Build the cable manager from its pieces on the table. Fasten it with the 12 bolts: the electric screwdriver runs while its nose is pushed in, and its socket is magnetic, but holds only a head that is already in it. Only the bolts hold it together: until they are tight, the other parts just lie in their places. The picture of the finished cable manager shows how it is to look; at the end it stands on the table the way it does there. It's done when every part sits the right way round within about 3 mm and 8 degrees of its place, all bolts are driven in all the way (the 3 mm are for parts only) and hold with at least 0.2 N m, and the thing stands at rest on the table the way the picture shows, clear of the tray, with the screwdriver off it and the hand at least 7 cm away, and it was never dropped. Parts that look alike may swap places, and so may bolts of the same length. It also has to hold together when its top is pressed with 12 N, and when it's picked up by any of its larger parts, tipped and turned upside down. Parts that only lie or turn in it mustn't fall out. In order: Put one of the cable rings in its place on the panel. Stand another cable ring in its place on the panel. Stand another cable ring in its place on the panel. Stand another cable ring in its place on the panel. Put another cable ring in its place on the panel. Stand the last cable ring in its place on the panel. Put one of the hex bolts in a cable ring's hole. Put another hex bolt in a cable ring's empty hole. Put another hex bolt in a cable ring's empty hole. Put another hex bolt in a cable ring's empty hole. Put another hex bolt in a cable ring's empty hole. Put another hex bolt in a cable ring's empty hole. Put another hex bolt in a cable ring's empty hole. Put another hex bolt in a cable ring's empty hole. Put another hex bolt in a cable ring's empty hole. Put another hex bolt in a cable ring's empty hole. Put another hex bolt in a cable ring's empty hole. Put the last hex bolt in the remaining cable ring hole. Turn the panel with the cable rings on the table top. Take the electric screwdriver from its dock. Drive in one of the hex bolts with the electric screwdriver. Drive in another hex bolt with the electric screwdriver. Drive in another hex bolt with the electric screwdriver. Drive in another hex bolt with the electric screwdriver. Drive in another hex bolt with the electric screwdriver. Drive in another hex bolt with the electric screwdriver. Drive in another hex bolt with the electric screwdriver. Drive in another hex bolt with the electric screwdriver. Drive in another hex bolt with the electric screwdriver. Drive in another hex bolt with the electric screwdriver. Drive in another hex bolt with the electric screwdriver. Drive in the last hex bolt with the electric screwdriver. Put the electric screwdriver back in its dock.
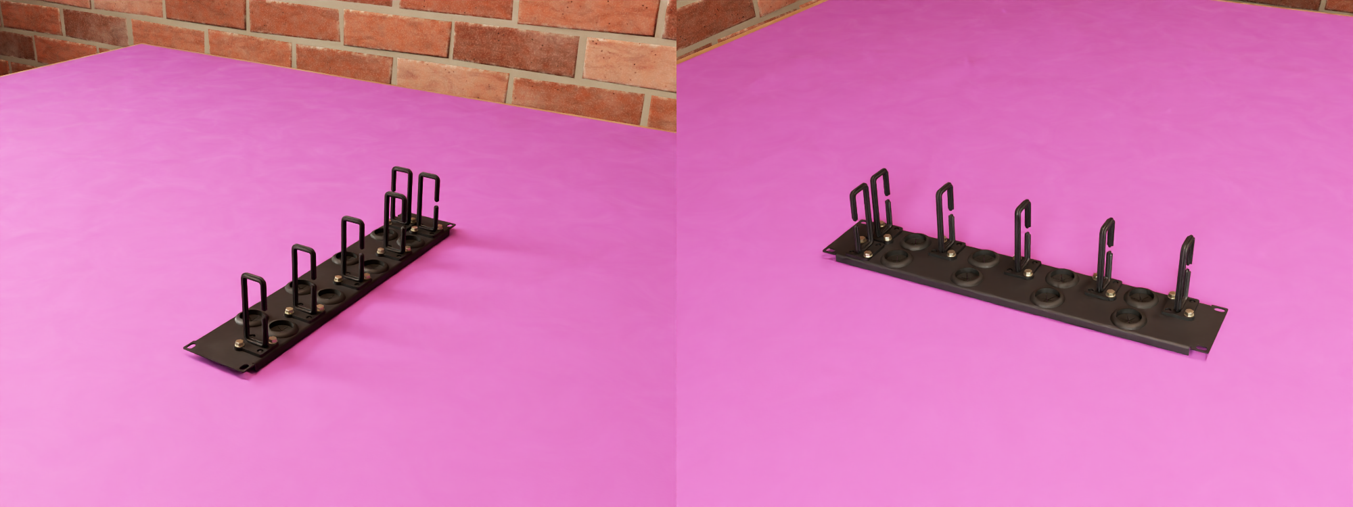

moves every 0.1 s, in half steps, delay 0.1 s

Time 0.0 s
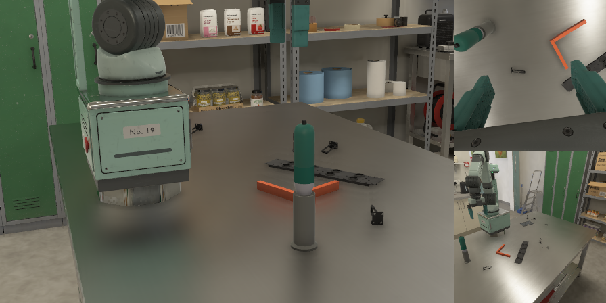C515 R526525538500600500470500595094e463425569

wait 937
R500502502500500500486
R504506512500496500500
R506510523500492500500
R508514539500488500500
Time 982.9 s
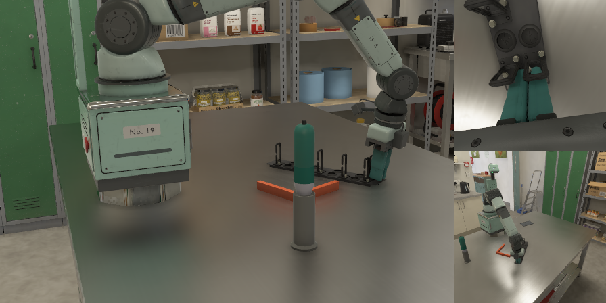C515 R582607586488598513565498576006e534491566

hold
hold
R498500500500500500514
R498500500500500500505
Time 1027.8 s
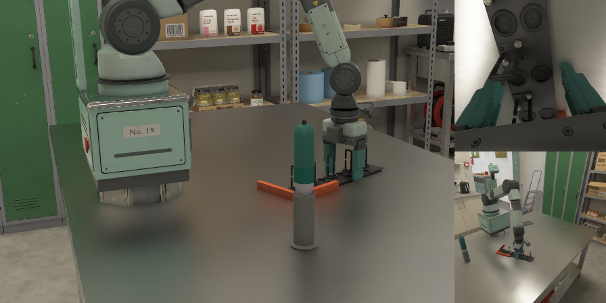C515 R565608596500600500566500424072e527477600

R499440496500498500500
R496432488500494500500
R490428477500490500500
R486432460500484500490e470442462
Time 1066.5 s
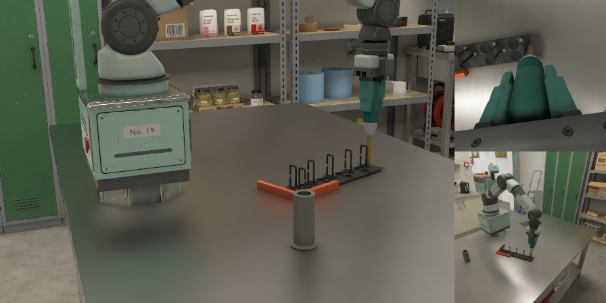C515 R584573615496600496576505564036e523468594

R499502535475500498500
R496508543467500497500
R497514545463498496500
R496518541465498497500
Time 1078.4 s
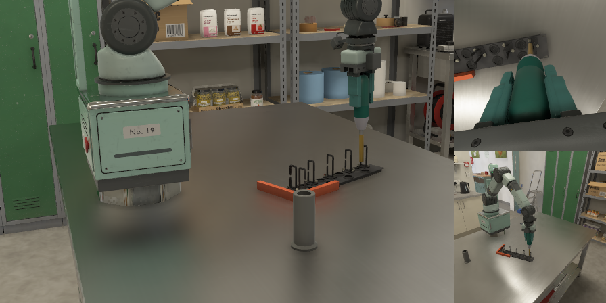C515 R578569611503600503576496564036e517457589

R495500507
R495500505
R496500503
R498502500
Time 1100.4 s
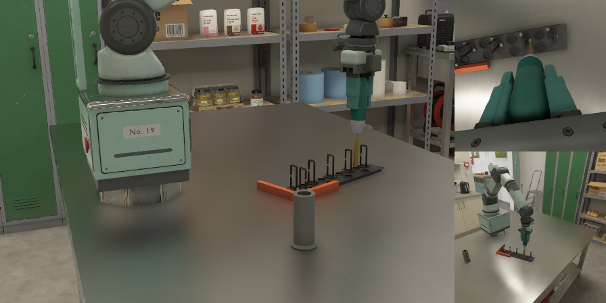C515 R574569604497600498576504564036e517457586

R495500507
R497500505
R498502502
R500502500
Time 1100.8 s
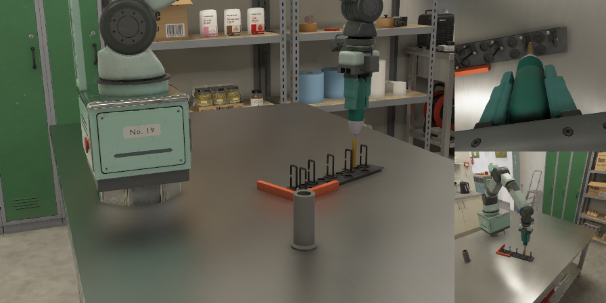C515 R573570605497600498576504564036e517457587

R500502500
R500502502
R500504502
R500506500
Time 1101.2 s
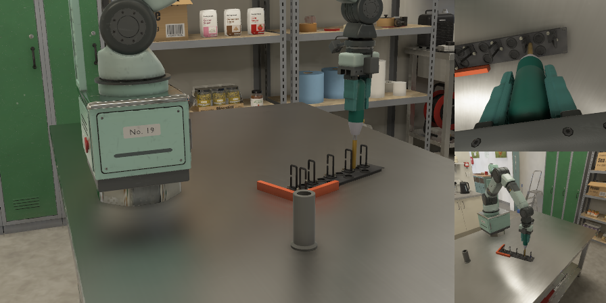C515 R574571606497600498576504565036e518458587

R500506498
R500508500
R500510500
R500510500
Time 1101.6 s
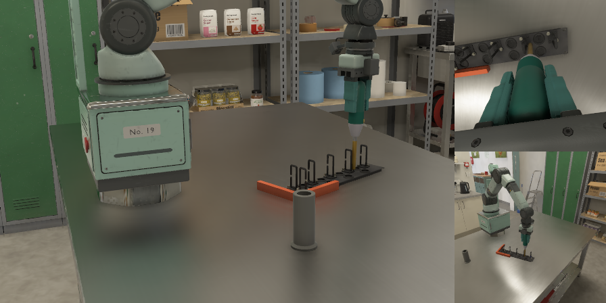C515 R574571605496600498576504564036e518458587

R500510500
hold
R498510500
hold
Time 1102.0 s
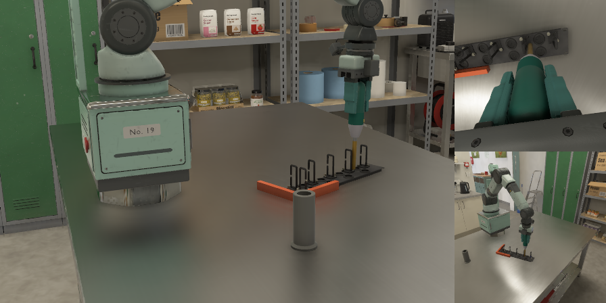C515 R574572605496600498576504565036e518459587

hold
R500512500
hold
hold
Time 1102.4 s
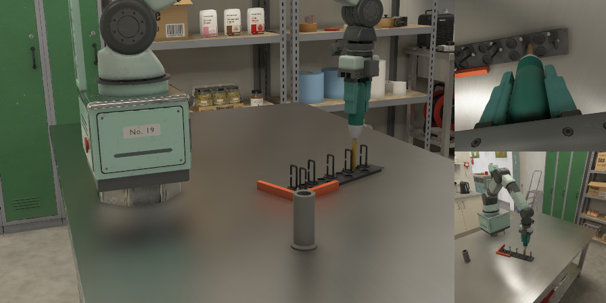C515 R574572606496600498576505565036e518459587

hold
hold
hold
hold
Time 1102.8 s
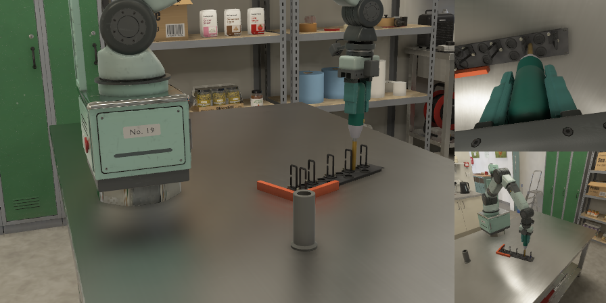C515 R574572606496600498576505565036e518459587

hold
hold
hold
hold
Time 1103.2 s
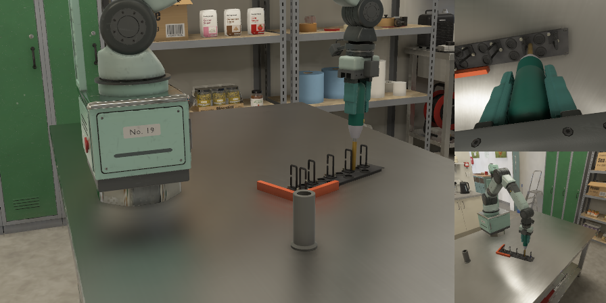C515 R574572606496600498576504565036e518459587

R498510498
hold
R498510500
hold
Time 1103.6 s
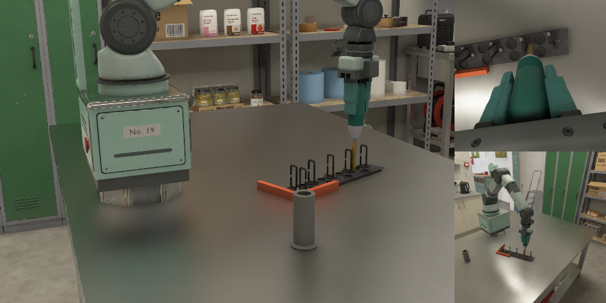C515 R573572605497600498576504565036e518459587

R498510500
hold
hold
hold
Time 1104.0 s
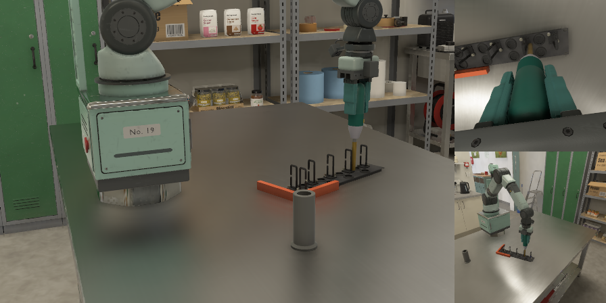C515 R573573605497600498576504565036e518459587

hold
hold
hold
hold
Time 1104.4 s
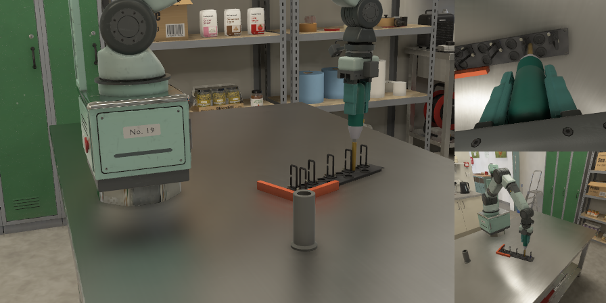C515 R573573605497600498576504565036e518459587

hold
hold
R498510500
hold
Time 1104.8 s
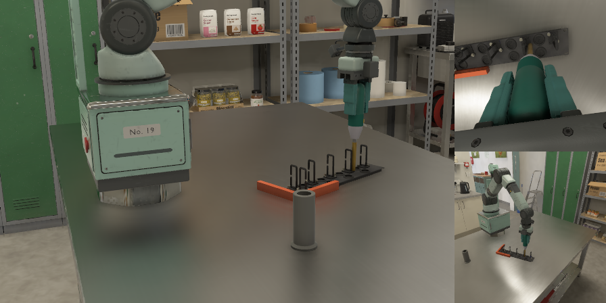C515 R573573605497600498576504565036e518459587

hold
hold
hold
hold
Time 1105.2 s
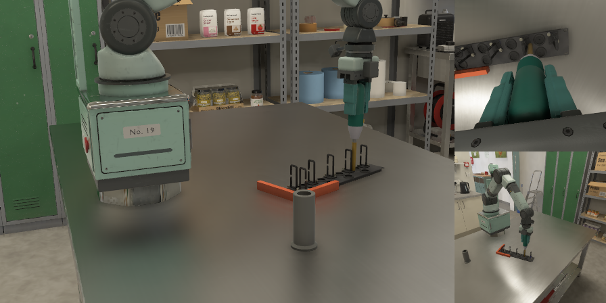C515 R573573606497600498576504565036e518459587

hold
R498512500
hold
hold
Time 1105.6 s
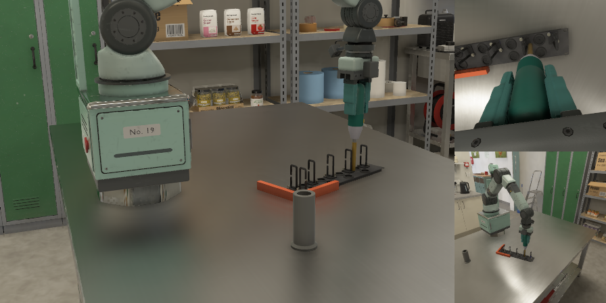C515 R573573606497600497576504565036e518459587

hold
hold
hold
hold
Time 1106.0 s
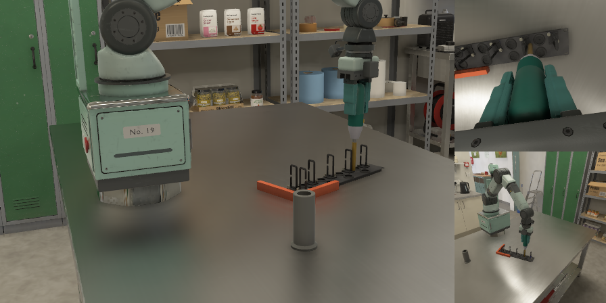C515 R573573606497600497576504565036e518459587

hold
hold
hold
hold
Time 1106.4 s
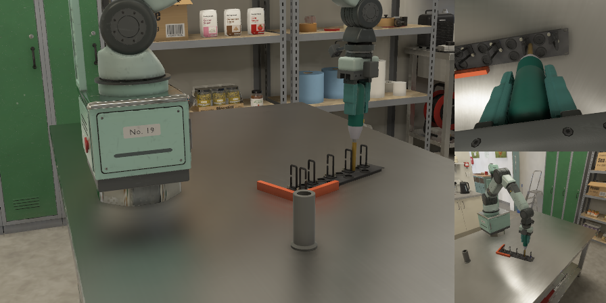C515 R573573606497600497576504565036e518459587

hold
hold
hold
hold
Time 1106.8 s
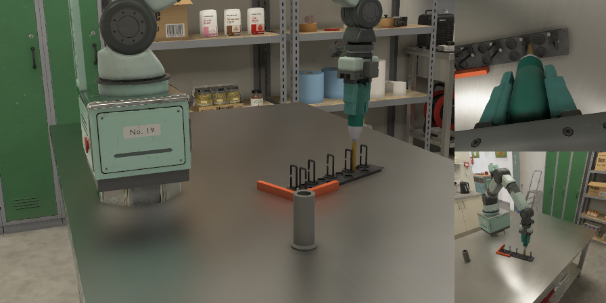C515 R573573606497600497576504565036e518459587

hold
hold
hold
hold
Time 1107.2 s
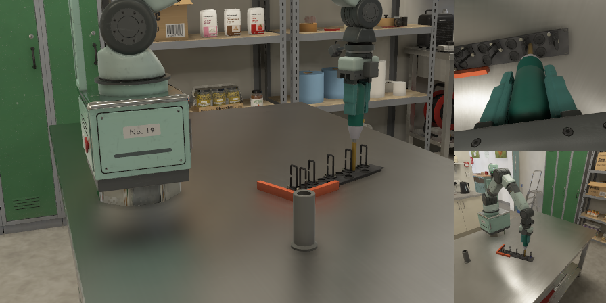C515 R573573606497600497576504565036e518459587

hold
hold
hold
hold
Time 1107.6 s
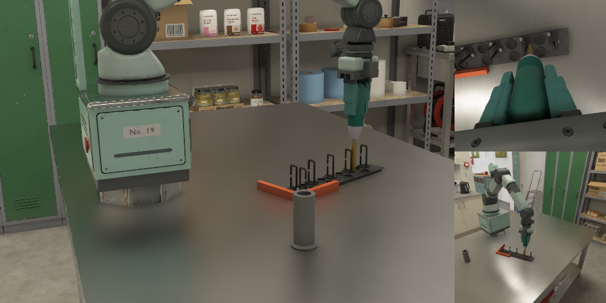C515 R573573606497600497576504565036e518459588

hold
hold
hold
hold
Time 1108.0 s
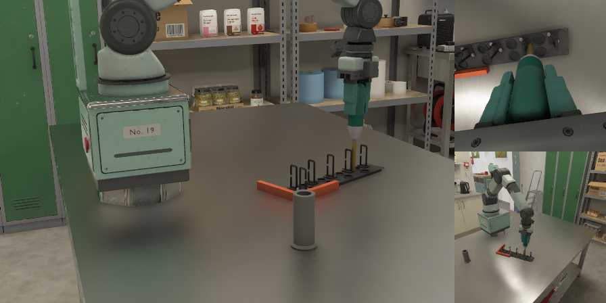C515 R573573606497600497576504565036e518459588

hold
hold
hold
hold
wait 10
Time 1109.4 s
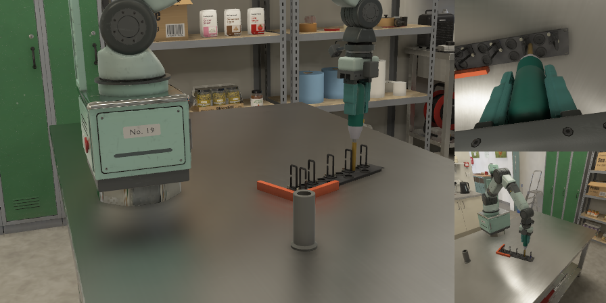C515 R573573606497600497576504565036e518459588

hold
hold
hold
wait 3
R498508502500500500500
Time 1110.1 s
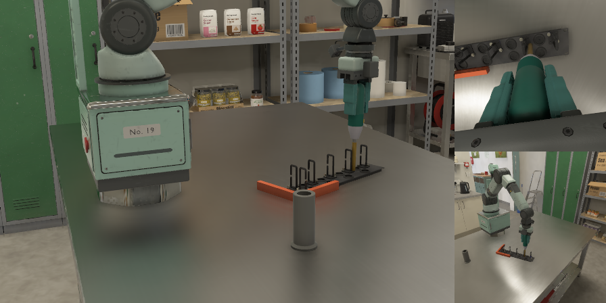C515 R573573606497600497576504565036e518459588

R503500506494500503500
R508498515487500506500
R512504528477500510500
R514508540469500511500
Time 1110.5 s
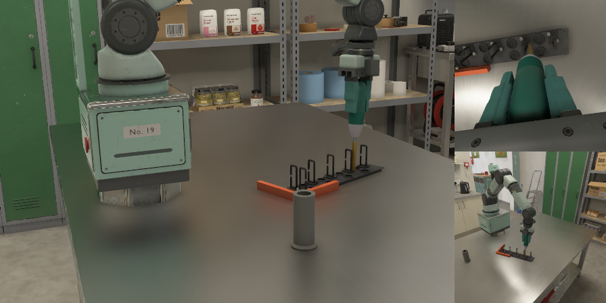C515 R574572607494600492576509564036e519461591

R515512544467500511500
R516514542467500511500
R518514540469500511500
R513506532477500508500
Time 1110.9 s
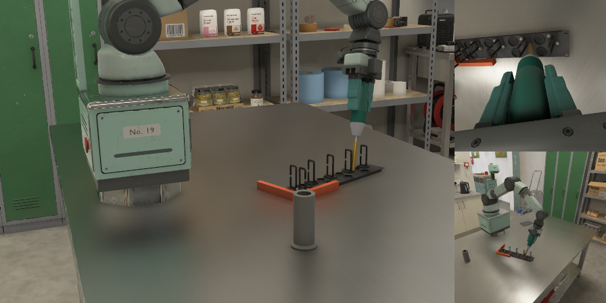C515 R578574617484592465574535558036e524480611

R507492517
R502468500502500498500
R497442480515500494500
R492426471529500490500
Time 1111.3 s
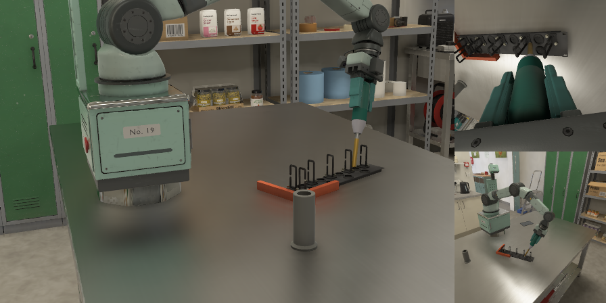C515 R579571620483590460573539556036e523477611

R489420467535500489500
R480426465534500487500
R467436454534500485500
R452460449532500483500
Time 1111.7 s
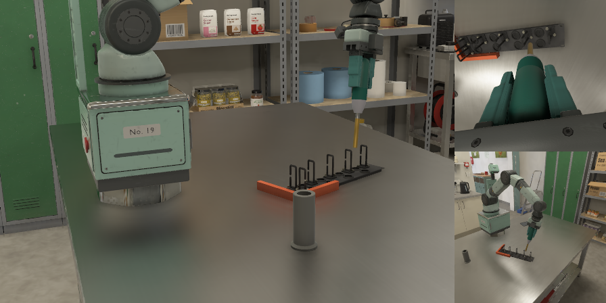C515 R576555612493599484576516563036e512453594

R446490452526500486500
R454520462519500489500
R475546484511500494500
R491558495
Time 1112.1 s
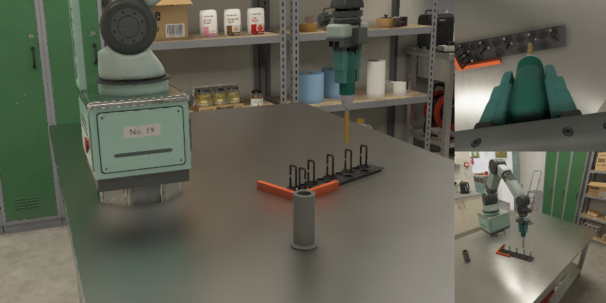C515 R566556603503600502576497564036e505445584

R500558500
R500546500
R500528500
R500512500
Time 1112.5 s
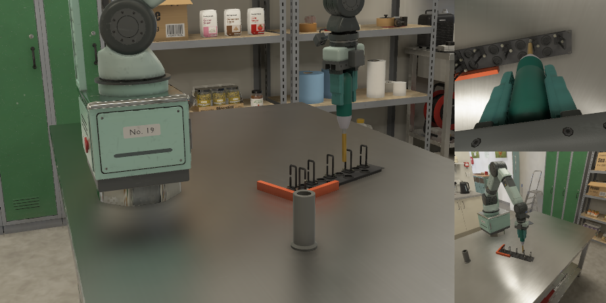C515 R565568603503600503576496564036e510450585

hold
hold
hold
hold
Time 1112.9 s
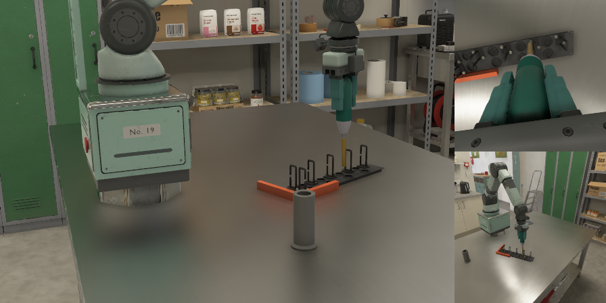C515 R565569603503600503576496564036e510450585

hold
hold
hold
hold
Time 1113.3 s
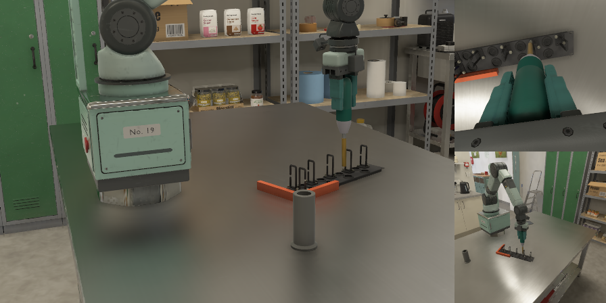C515 R565569603503600503576496564036e510450585

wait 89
R498500502
R499502504
R499502506
R499502504
R498502502
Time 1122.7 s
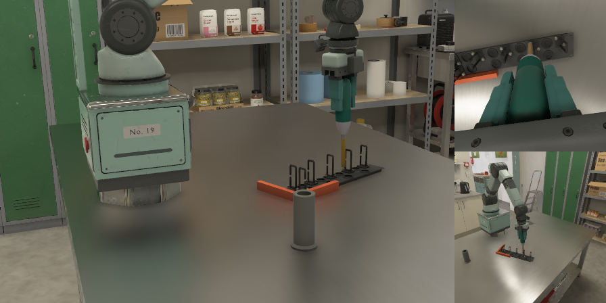C515 R565569604503600503576496564036e511450586

R500502500
R502502500
R502502500
R500502500
